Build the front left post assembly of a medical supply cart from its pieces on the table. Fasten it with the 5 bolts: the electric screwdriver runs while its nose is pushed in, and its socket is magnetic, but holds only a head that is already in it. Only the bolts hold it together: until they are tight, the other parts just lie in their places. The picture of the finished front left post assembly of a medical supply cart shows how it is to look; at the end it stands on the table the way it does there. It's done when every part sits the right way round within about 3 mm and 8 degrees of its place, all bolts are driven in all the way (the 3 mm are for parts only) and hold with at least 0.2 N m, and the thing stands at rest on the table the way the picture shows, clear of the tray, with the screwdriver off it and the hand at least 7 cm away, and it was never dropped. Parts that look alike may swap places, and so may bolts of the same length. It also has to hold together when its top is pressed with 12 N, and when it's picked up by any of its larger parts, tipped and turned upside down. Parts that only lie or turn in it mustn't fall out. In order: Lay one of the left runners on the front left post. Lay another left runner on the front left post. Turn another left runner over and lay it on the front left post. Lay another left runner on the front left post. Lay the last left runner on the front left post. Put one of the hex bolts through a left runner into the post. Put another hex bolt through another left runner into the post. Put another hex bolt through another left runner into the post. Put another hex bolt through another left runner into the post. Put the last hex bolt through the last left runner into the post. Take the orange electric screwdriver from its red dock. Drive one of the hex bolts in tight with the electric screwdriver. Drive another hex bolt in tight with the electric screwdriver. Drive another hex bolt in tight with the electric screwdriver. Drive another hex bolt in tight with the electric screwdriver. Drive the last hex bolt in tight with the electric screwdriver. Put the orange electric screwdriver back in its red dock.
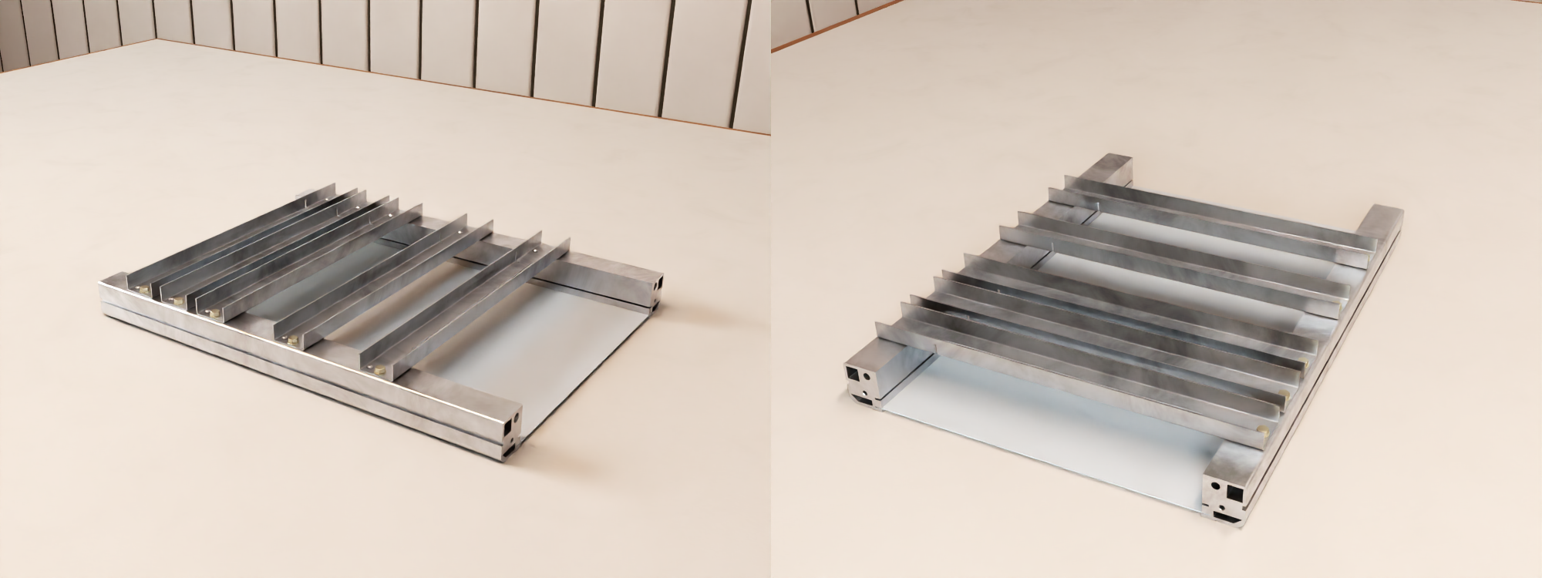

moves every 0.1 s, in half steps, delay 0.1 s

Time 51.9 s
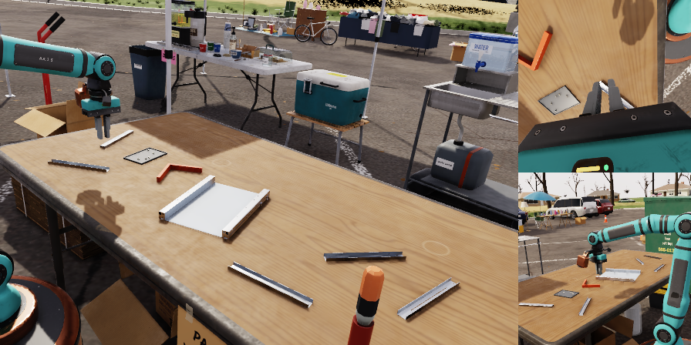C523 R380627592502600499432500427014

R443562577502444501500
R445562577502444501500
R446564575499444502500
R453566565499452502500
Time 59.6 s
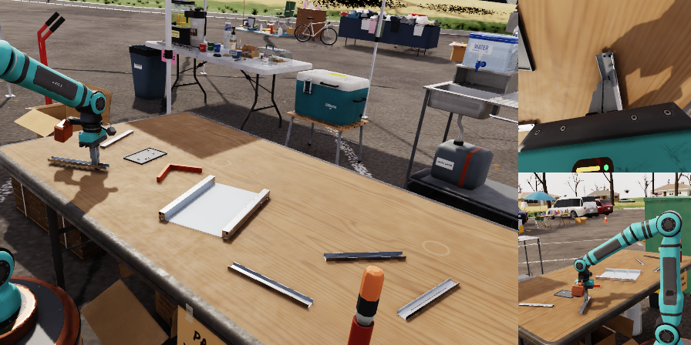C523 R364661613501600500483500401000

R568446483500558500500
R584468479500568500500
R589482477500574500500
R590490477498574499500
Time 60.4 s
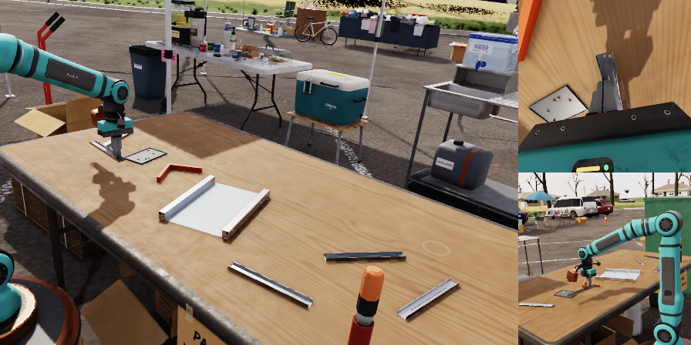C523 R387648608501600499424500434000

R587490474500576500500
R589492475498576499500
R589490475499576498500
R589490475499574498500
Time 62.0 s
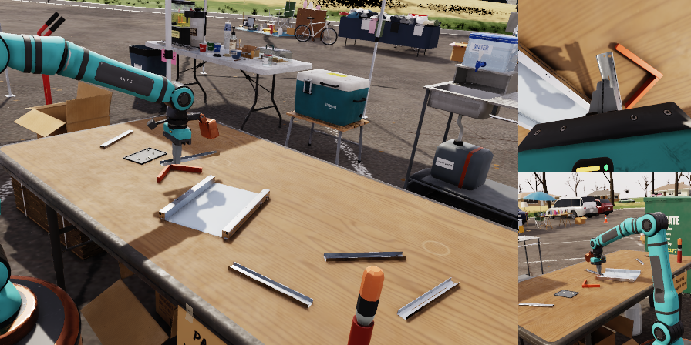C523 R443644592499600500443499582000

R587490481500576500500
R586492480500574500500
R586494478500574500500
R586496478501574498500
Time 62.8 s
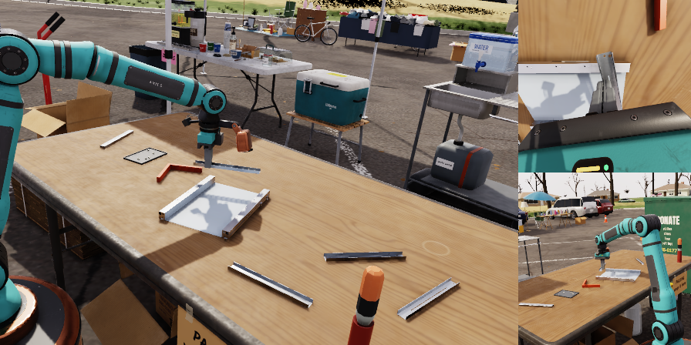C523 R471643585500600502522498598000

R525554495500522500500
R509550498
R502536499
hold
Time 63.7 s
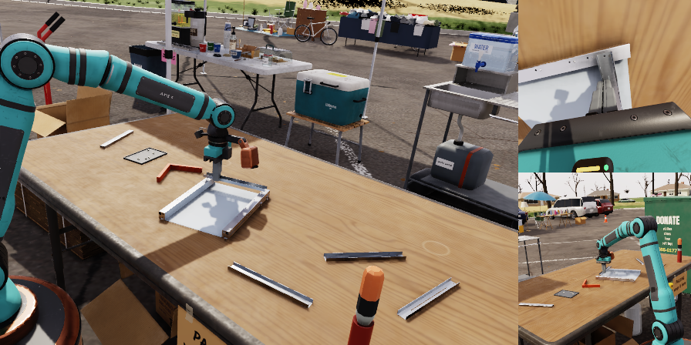C523 R477654583500600502538498592000

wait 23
R498500501
R498506506502502499500
R498510508
R496512505
R496512501
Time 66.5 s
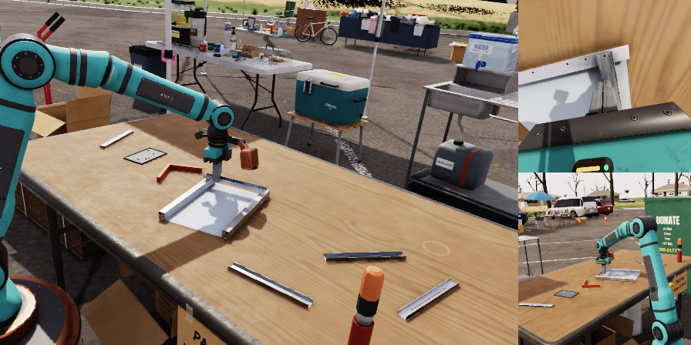C523 R477655584501600503539497592000

R496512499
R496510499
R497504497
hold
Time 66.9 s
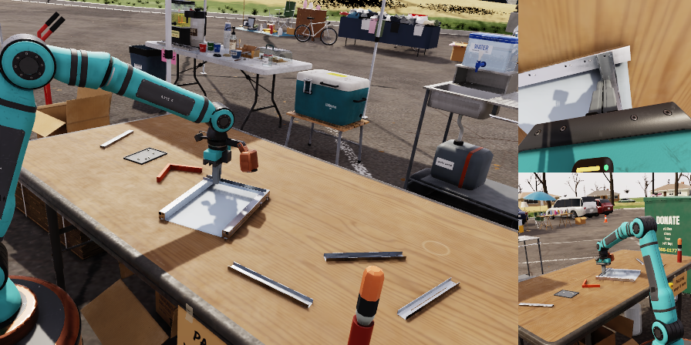C523 R477657584501600503539497592000

R499502498
R500502500
hold
R498500501
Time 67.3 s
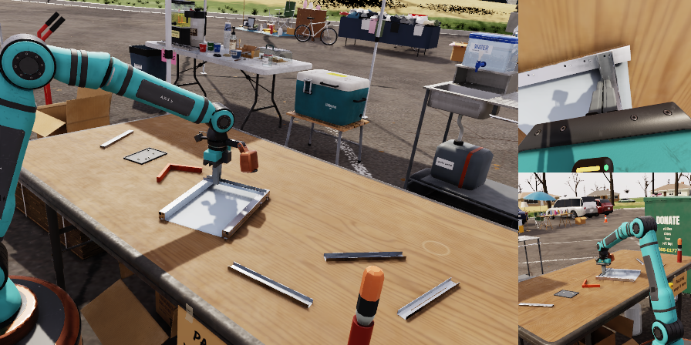C523 R477657584501600503539497592000

R497500503
R495500503
R494500500
R494500498
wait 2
R496500499
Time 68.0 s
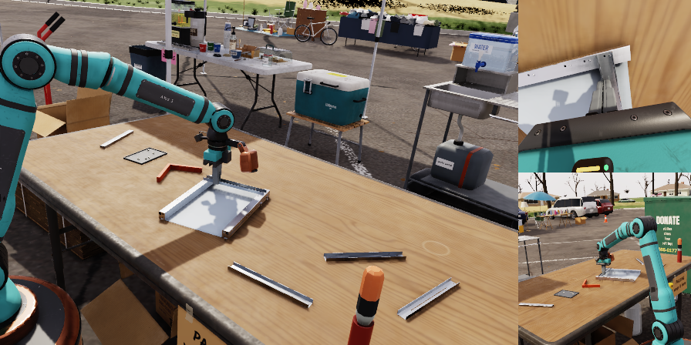C523 R477657584501600503539497592000

R496500501
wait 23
R496500501500500500514
R496500501500500500509
R498498501
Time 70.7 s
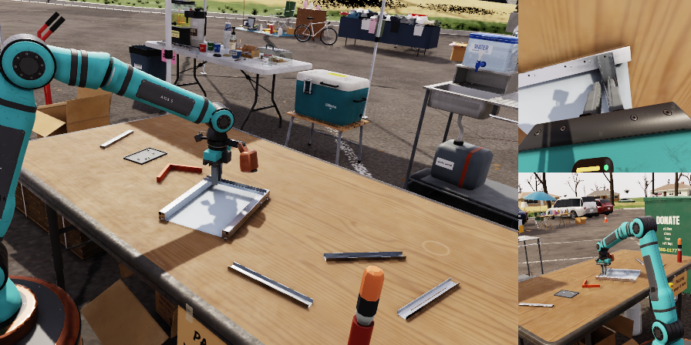C523 R477657584501600503539497592013

R498496499
hold
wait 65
R498488501
R498474501
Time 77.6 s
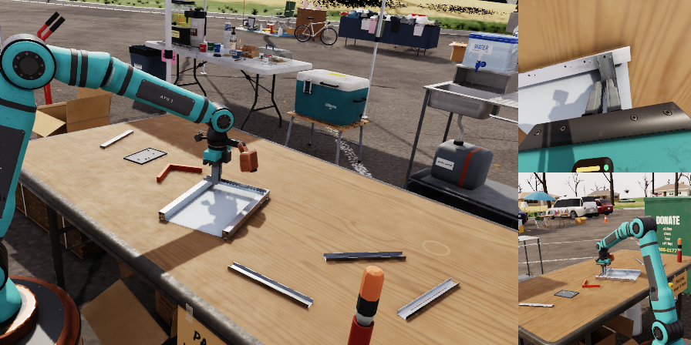C523 R477657584501600503539497592008

R499446496
R501420482
R511416451500502500500
R521432417500504500500
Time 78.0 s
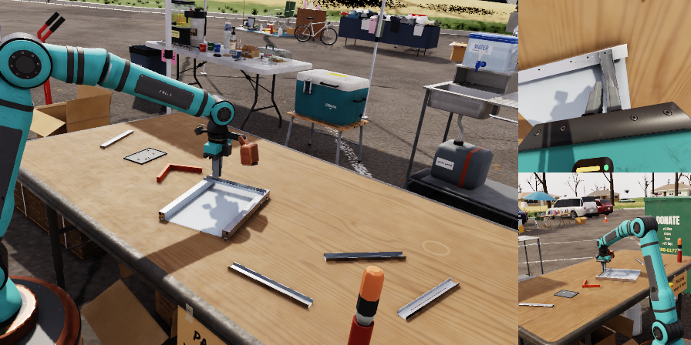C523 R477649583501600503539497592008

R530458386498506499500
R534478366498506499506
R535492358498506501500
R535498356498506501500
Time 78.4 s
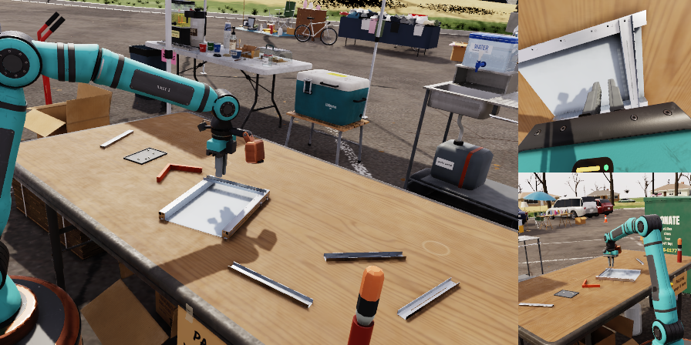C523 R482642565501600503542497591014

R536500354498508499500
R537502357496508499500
R540502355
R544506356496506499500
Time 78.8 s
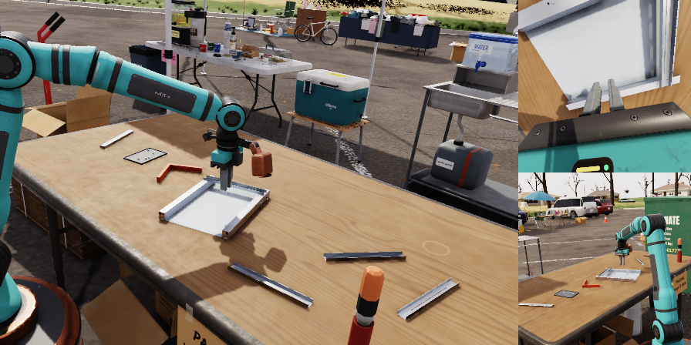C523 R488643543500600502545498589014

R544506355496506499500
R542506354496508499500
R540506353
R540506353498506499500
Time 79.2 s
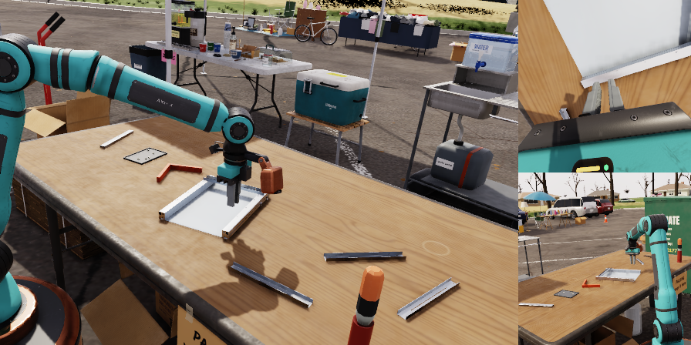C523 R494644523500600501548499588014

R540504355498506499500
R539502359498508499500
R535500362496508499500
R536502367
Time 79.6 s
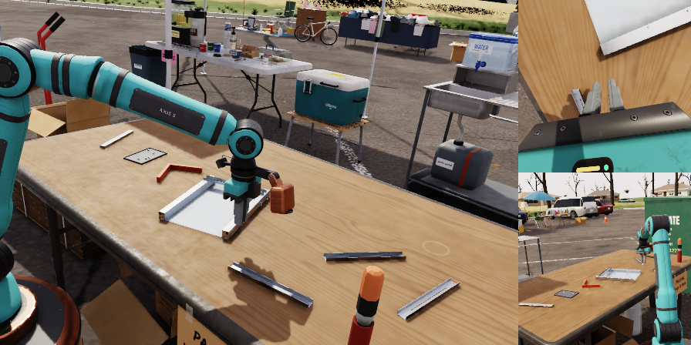C523 R500645500500600500551500586014

R534510374496506501500
R531522384
R525540405498504499500
R516554434498504499500
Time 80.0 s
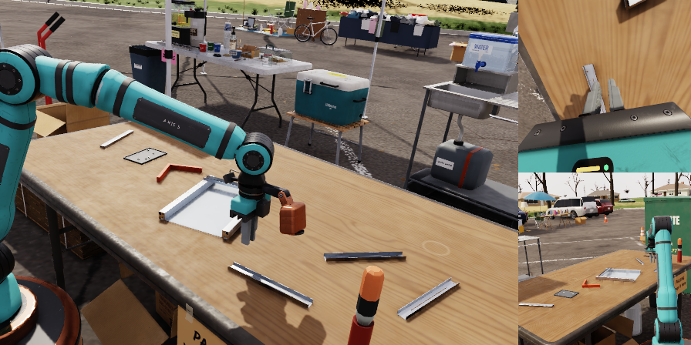C523 R506647477499600499554501584014

R507556462
R501548484
R498532493
hold
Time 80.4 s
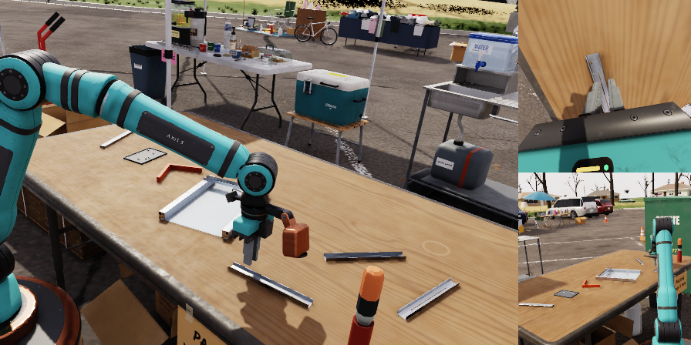C523 R508656471499600498555502583014

hold
R498500501
hold
hold
hold
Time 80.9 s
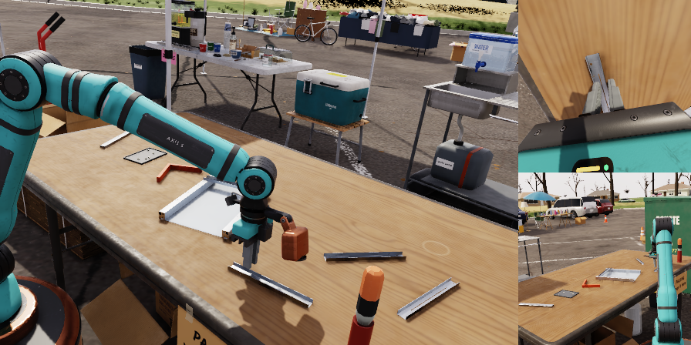C523 R508658471500600498555502583014

R498496499
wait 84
R498502501
R499512502
R501520502
R501524502
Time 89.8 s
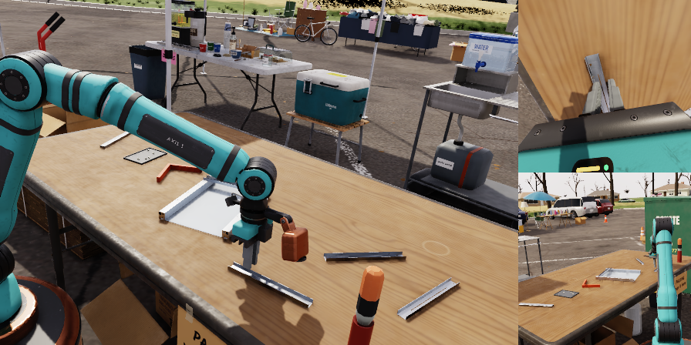C523 R508659471500600498555502583014

R499524502
R498520501
R498514501
R498506499
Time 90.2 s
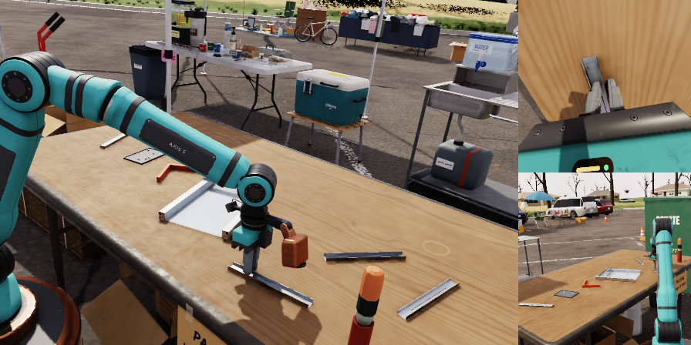C523 R508662471500600498555502583014

hold
hold
R498498499501500498486
hold
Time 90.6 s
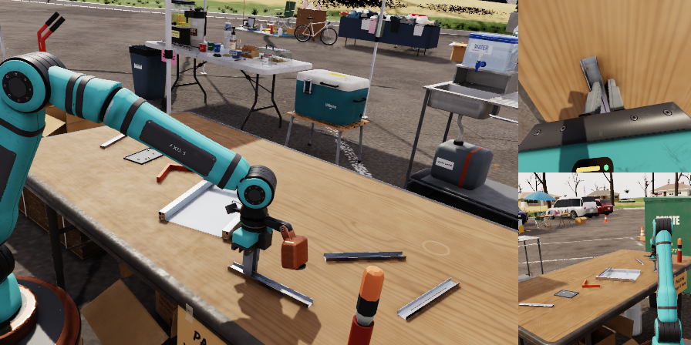C523 R508664471500600498555502583014

hold
R498498501500500500500
hold
hold
hold
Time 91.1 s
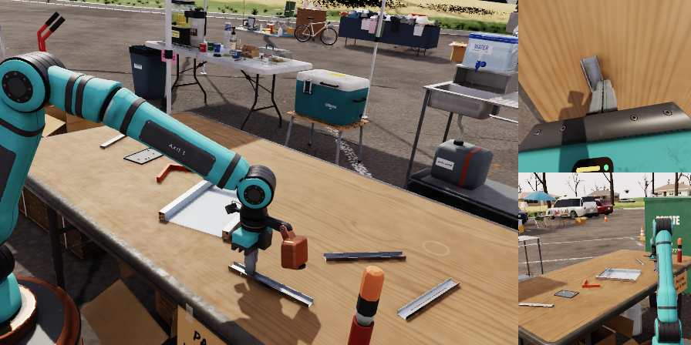C523 R508664471500600498556502583000

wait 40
R498488499
R498470499
R497444503500496500500
R497418511500488500500
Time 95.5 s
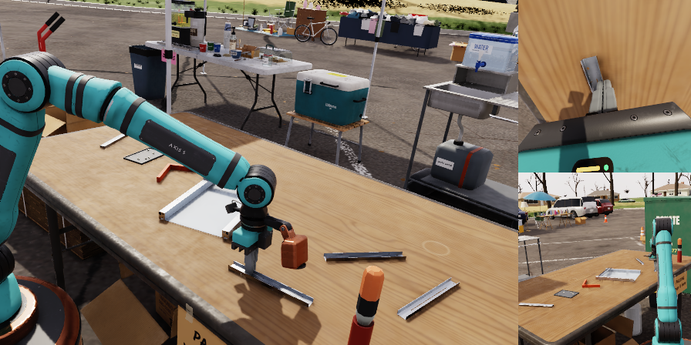C523 R508663471500600498555502583000

R494414527500472500500
R491428543500452500500
R490450560500436500500
R491470570500426500500
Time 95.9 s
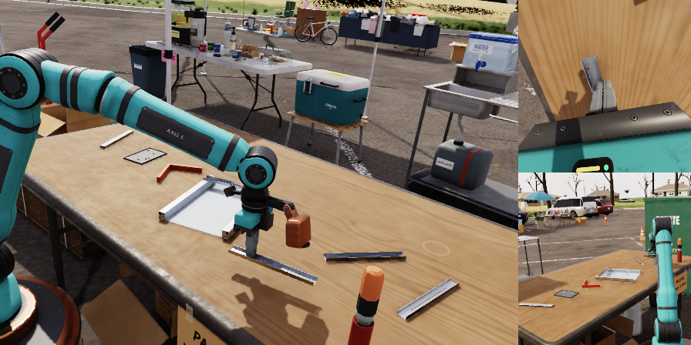C523 R508651475500600498545502589000

R491482577500422500500
R491488577500420500500
R491490577500420500500
R491490579500420500500
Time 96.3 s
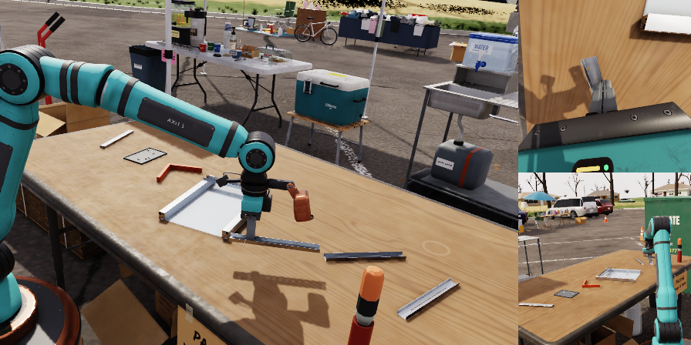C523 R507647486500600498505502600000

R492492581500422500500
R495492580500422500500
R495492580500422500500
R497492579500420500500
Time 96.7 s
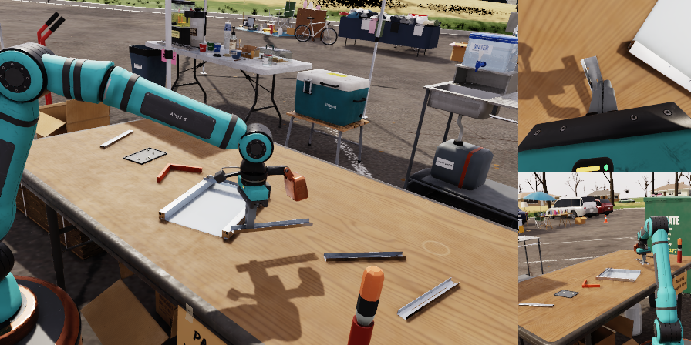C523 R506647499500600497461503592000

R495492580501420498500
R495490578501420498500
R491492579501422498500
R489492578500422500500
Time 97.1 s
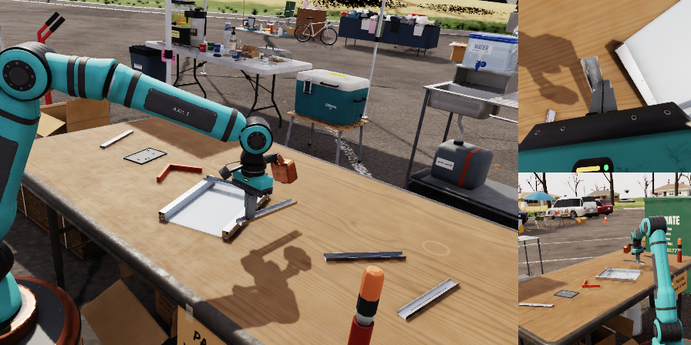C523 R506646510501600497429503571000

R487494578500422500500
R489492578500420500500
R491492579500420500500
R493490579502420501500
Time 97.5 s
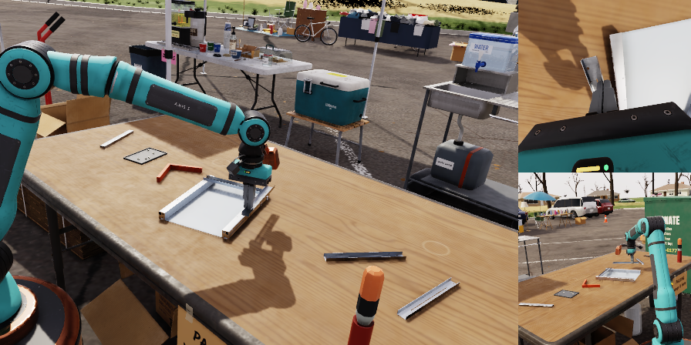C523 R505645524502600497404503529000

R495492580502420501500
R495490580502420499500
R495490580501422498500
R491490579501422498500
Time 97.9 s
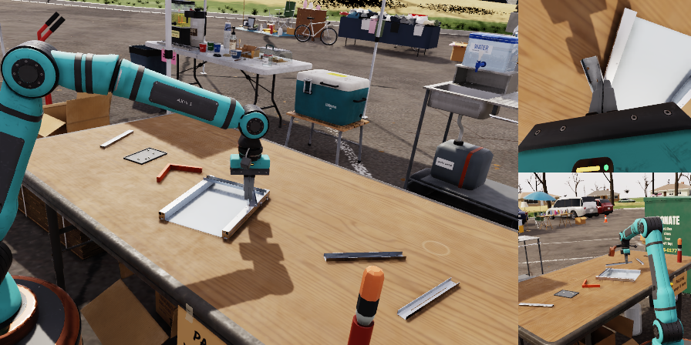C523 R504644536502600498401502484000

R491492579501422498500
R493492579502420501500
R493492577502420501500
R492492575502420501500
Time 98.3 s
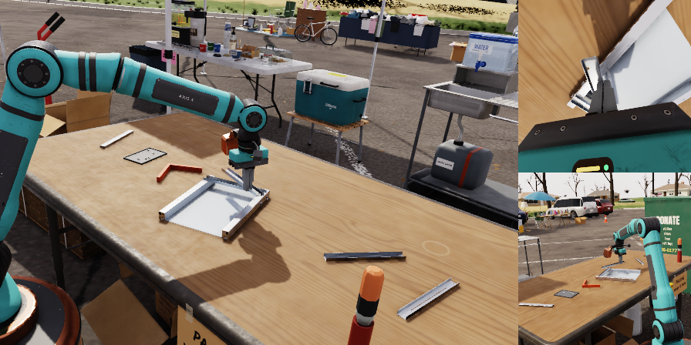C523 R503643549503600499417502444000

R492500569500426500500
R491512564501434498500
R491530550500450500500
R491546535502468501500
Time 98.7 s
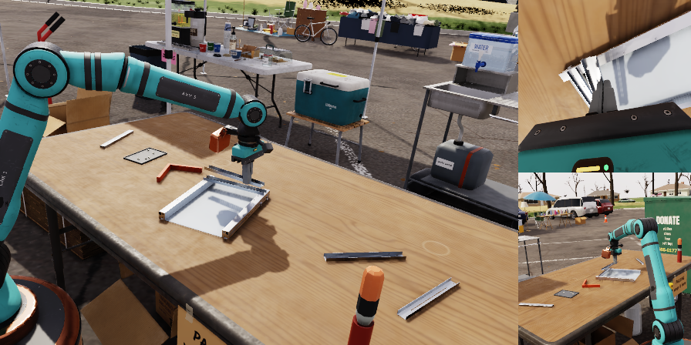C523 R503644560503600500447502415000

R494550519502482501500
R497542510
R497528503
hold
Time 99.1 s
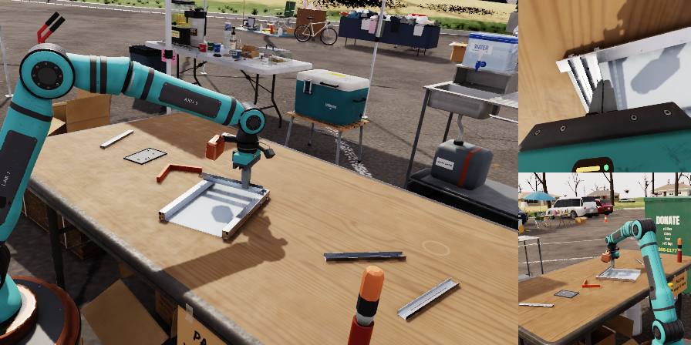C523 R502651565502600501461502408000

hold
hold
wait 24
R498502499
R501508498502500501500
